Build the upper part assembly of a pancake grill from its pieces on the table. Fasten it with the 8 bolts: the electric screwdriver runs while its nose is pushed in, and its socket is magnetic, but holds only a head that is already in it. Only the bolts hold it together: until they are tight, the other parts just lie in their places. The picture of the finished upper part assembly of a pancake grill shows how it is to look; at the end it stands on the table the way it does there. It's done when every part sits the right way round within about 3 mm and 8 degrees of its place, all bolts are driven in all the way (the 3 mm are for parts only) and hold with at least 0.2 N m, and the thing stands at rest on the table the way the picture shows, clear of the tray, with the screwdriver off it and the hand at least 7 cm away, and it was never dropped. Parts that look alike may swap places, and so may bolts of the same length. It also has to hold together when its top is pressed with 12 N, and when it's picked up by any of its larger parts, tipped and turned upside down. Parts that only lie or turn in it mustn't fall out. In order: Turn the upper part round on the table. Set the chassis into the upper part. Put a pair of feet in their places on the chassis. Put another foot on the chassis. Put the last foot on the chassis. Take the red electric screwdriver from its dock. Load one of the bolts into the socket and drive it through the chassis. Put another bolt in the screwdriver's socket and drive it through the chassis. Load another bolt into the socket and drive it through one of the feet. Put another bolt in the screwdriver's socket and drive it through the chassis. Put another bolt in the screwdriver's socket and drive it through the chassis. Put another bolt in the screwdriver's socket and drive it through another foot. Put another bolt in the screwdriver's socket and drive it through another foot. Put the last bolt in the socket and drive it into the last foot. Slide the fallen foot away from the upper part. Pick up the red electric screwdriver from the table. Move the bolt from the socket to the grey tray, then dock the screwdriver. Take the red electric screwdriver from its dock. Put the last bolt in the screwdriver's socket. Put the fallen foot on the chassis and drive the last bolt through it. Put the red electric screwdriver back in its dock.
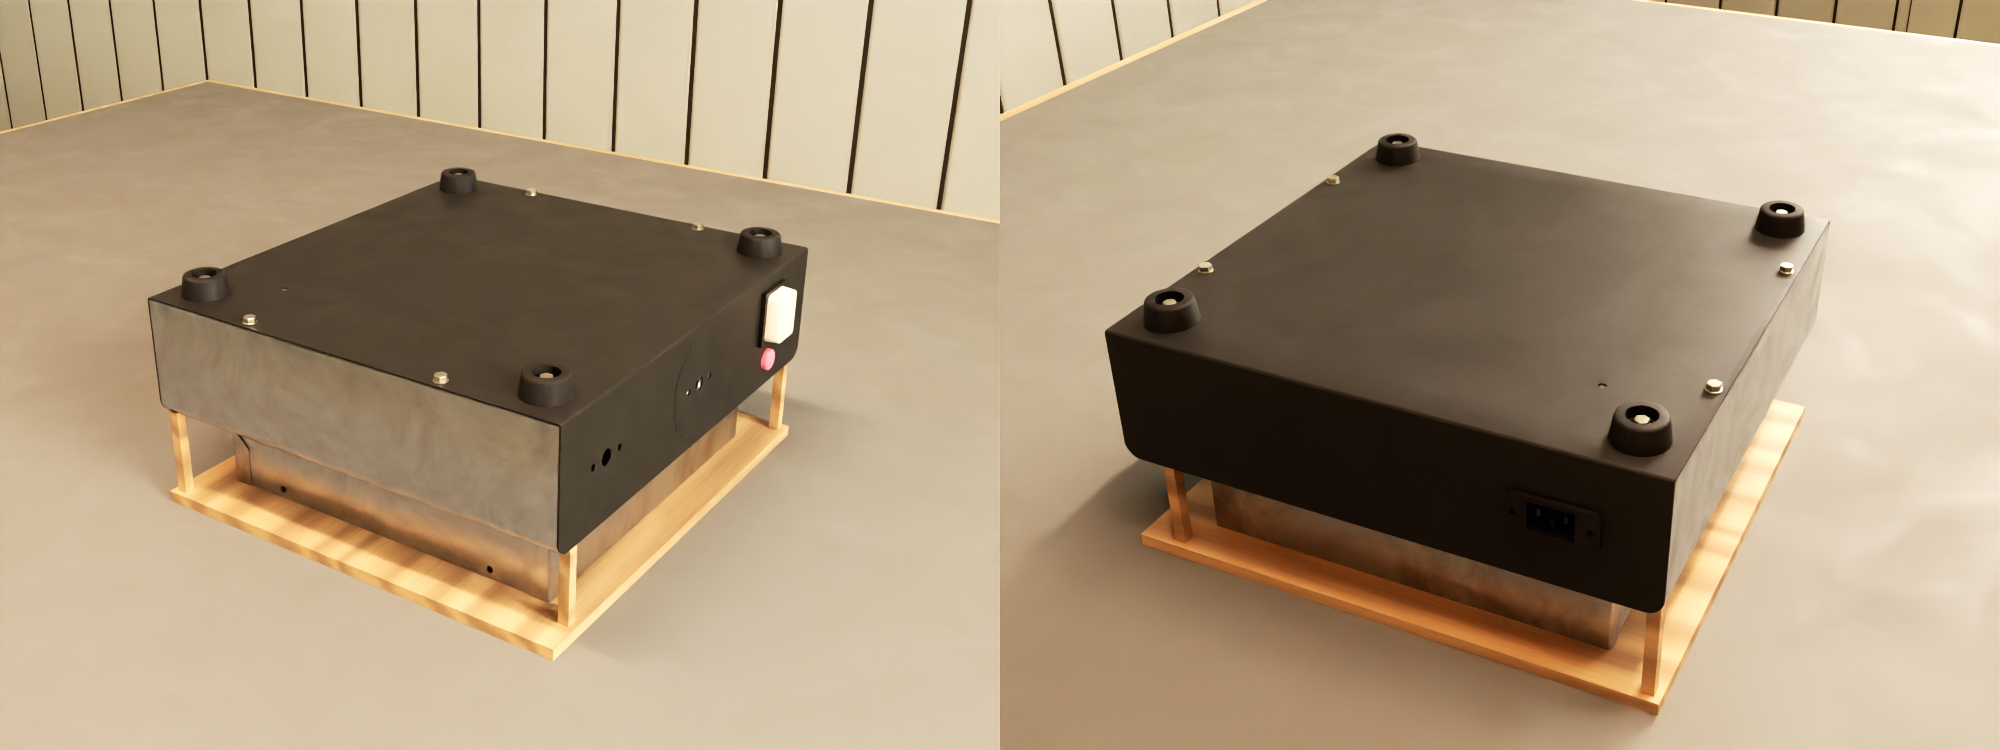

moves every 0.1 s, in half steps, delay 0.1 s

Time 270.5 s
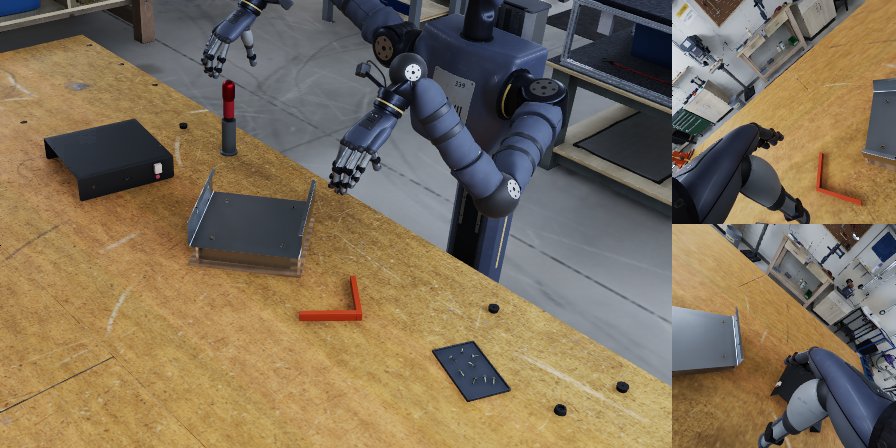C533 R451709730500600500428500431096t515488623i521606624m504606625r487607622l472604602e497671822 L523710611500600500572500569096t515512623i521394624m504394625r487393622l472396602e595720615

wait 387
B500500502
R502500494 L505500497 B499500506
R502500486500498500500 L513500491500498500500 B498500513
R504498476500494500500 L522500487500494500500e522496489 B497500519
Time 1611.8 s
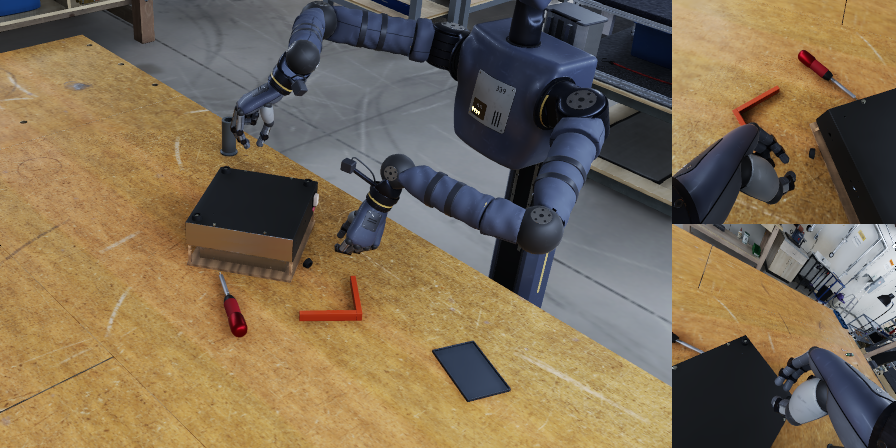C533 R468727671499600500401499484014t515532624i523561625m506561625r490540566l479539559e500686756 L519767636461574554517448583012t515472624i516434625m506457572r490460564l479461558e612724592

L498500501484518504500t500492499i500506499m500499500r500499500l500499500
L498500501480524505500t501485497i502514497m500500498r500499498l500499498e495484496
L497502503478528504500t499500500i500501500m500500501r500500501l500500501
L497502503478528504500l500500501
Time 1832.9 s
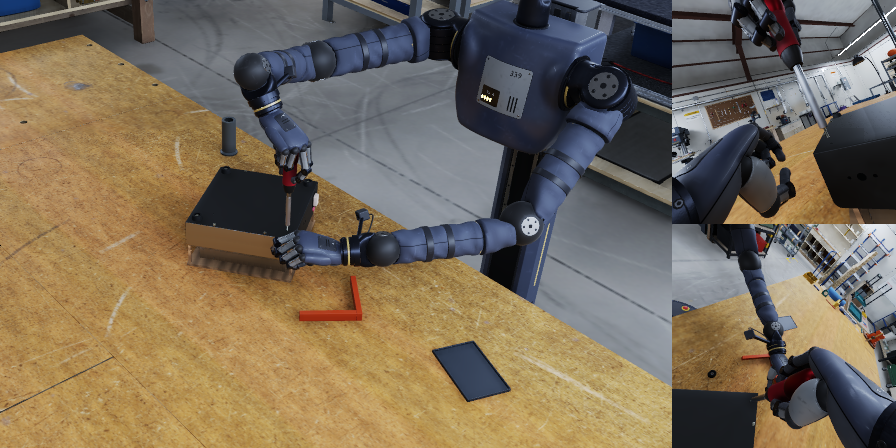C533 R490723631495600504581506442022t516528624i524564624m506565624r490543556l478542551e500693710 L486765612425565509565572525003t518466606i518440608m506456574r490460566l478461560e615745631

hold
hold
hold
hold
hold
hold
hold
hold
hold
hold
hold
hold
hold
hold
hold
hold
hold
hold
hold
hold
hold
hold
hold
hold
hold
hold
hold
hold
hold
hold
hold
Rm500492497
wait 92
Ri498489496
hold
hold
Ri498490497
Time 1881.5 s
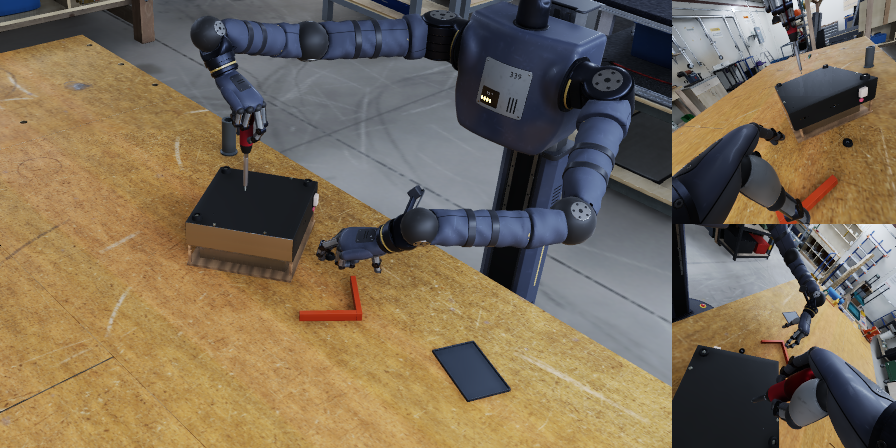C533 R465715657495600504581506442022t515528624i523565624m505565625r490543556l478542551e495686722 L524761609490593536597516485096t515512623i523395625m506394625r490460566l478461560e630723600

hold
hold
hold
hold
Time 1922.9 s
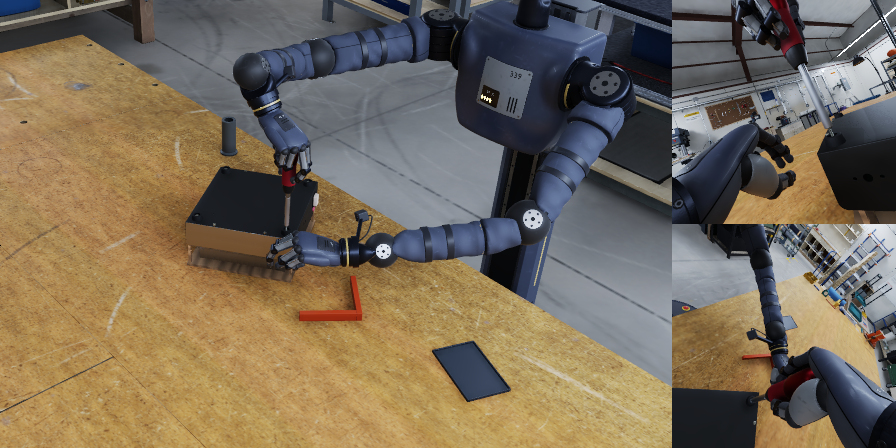C533 R490723632495600504581506442022t515529624i523565625m506566625r490543556l478542551e499692711 L486765611425565509565572524009t515465624i523441625m506441625r490460566l479461559e615739621

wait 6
R502498501
R502500501
R502502501
R502502501
hold
hold
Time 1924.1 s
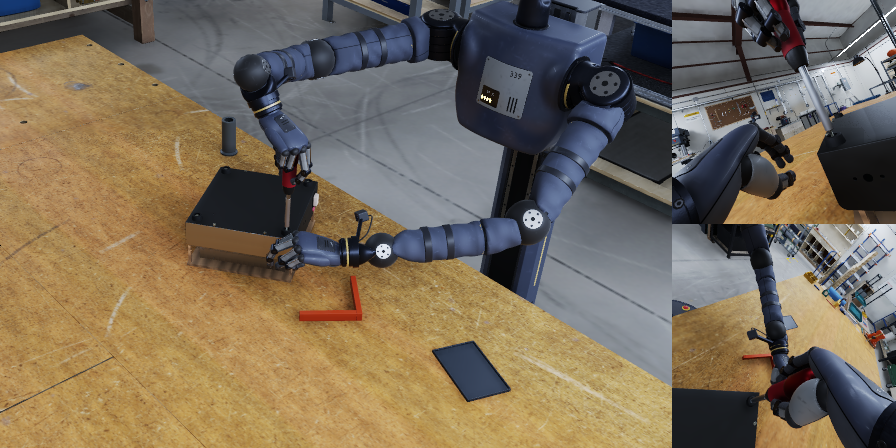C533 R490724632495600504581506442022t515529624i523565625m506566625r490543556l478542551e499693711 L486765611425565509565572524009t515465624i523441625m506441625r490460566l479461559e615739621

hold
hold
R500498500
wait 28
Rm500492496
hold
hold
hold
hold
hold
hold
hold
hold
Rm500492497
hold
hold
hold
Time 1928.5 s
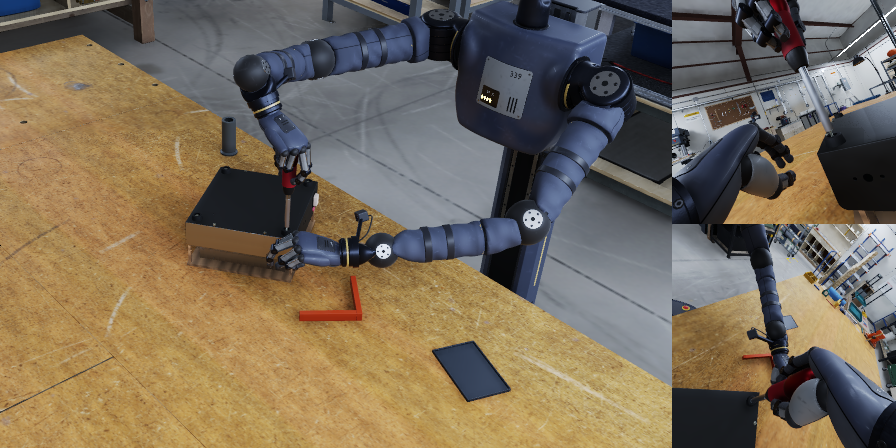C533 R490724632495600504581506442022t515529624i523565625m507566624r490543556l478542551e499693711 L486765611425565509565572524009t515465624i523441625m506441625r490460566l479461559e615739621

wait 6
Rt501519493
hold
hold
hold
hold
hold
Rt501519494
hold
hold
R502500501
R500502500
R500502500
R500502500
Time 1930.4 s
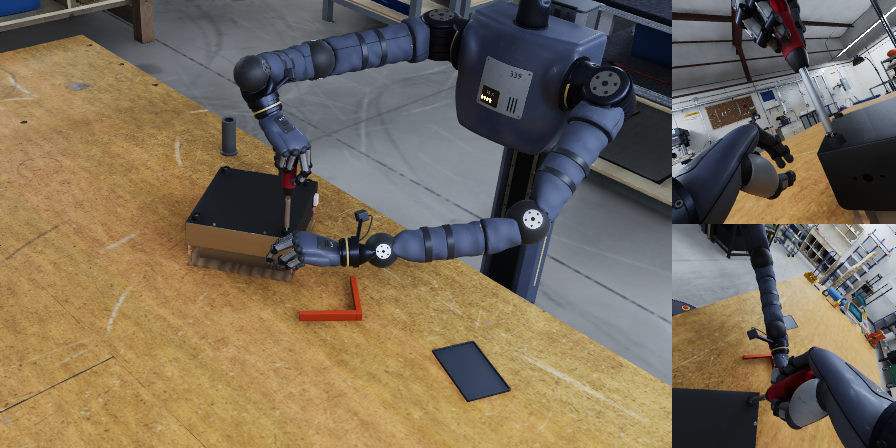C533 R490724632495600504581506442022t515529624i523565625m507566624r490543556l478542551e499693711 L486765611425565509565572524009t515465624i523441625m506441625r490460566l479461559e615739621

hold
R500500500
R500500500
Rt502519494
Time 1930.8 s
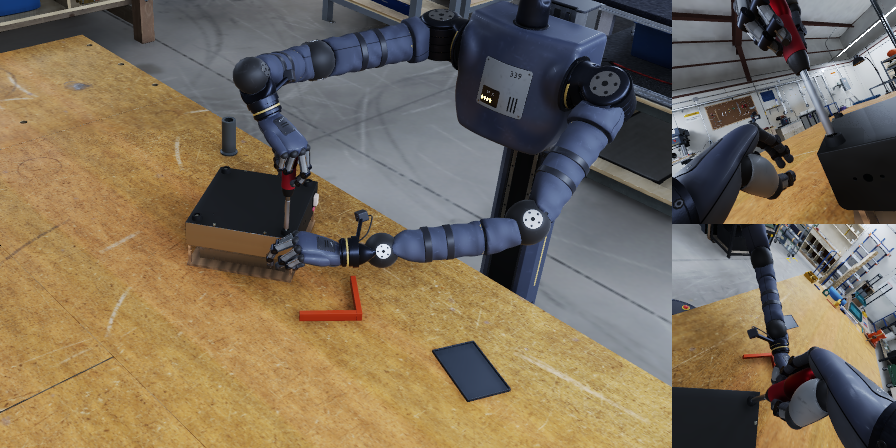C533 R490725632495600504581506442022t515529624i523565625m507566624r490543556l478542551e499693711 L486765611425565509565572524009t515465624i523441625m506441625r490460566l479461559e615739621

hold
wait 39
Rm499492497
hold
Rt502519494
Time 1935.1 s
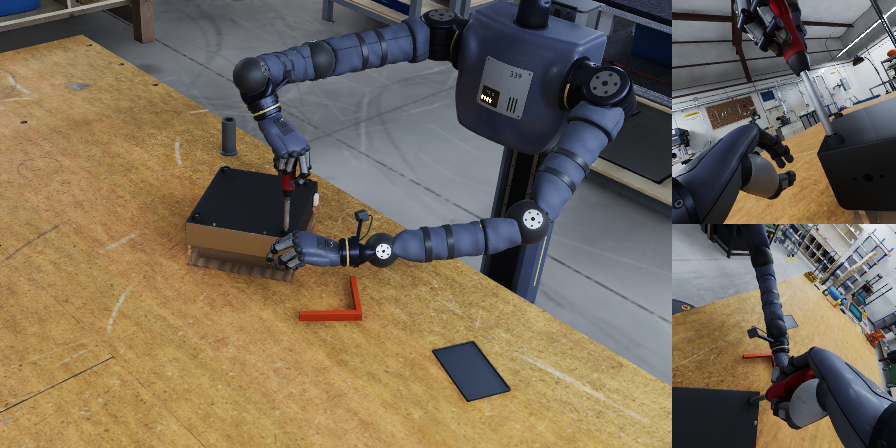C533 R490725632495600504581506442022t515529624i523565625m506566624r490543556l478542551e499694711 L486765611425565509565572524009t515465624i523441625m506441625r490460566l479461559e615739621

hold
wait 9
R502500501
R504500499
hold
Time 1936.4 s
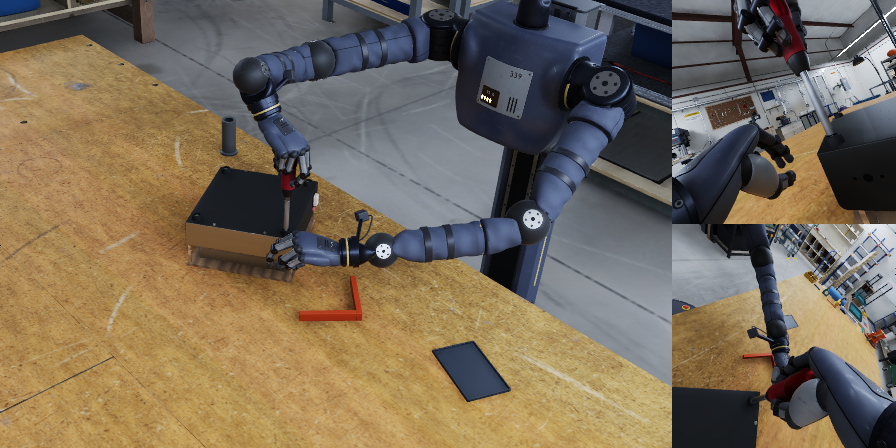C533 R490725632495600504581506442022t515529624i523565625m506565624r490543556l478542551e499694711 L486765611425565509565572524009t515465624i523441625m506441625r490460566l479461559e615739621

R502500501
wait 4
Rt501519494
hold
hold
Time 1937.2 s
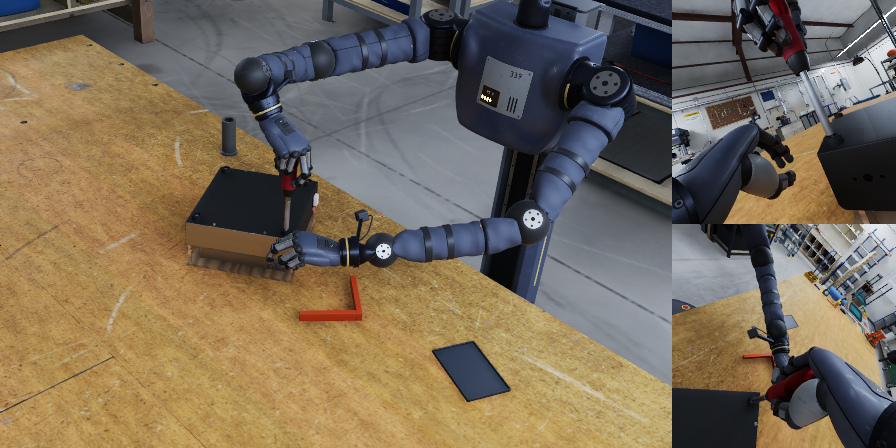C533 R490725632495600504581506442022t515528624i523565625m506565624r490543556l478542551e499694711 L486765611425565509565572524009t515465624i523441625m506441625r490460566l479461559e615739621

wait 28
Rt501519494
hold
hold
hold
hold
hold
hold
hold
hold
hold
hold
hold
hold
hold
hold
hold
R502500501
R501502502
hold
hold
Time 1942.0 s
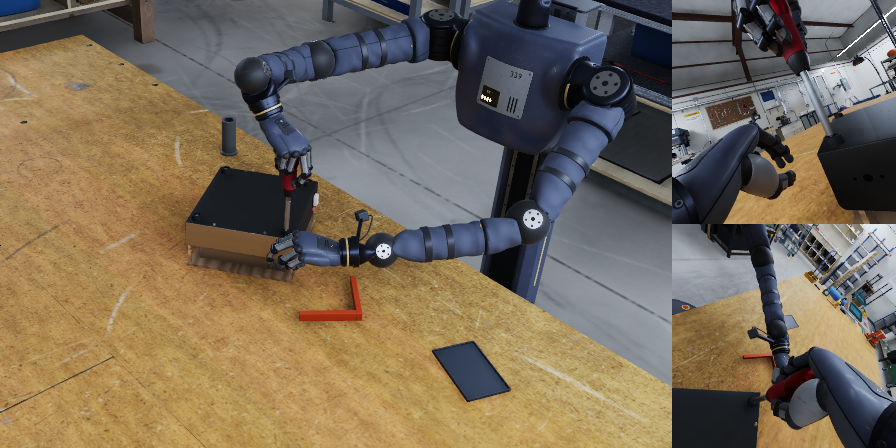C533 R490725632495600504581506442022t515528624i523564625m506565624r490543556l478542551e499694712 L486765611425565509565572524009t515465624i523441625m506441625r490460566l479461559e615739621

hold
hold
hold
hold
hold
Ri499490496
hold
hold
Ri499490497
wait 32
Rt502519494
hold
hold
hold
hold
hold
hold
R502500501
hold
R500498500
hold
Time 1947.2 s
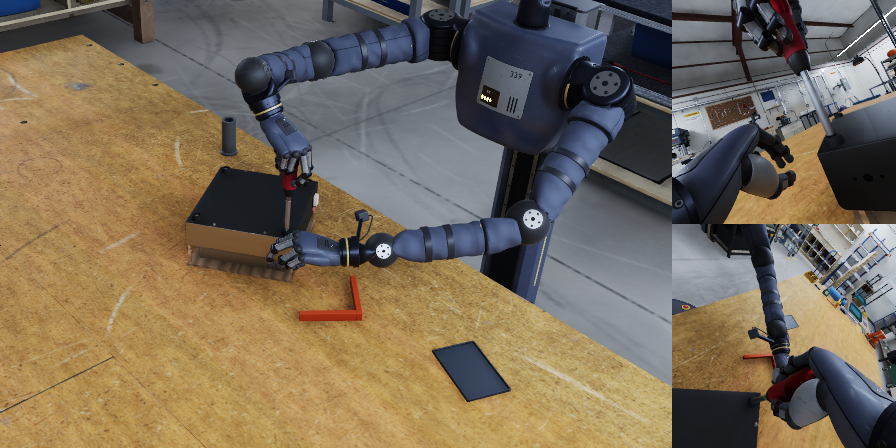C533 R490725632495600504581506442021t515528624i523564624m506565624r490543556l478542551e499694712 L486765611425565509565572524009t515465624i523441625m506441625r490460566l479461559e615739621

Rm501492497
R500500500
hold
Rm500493497
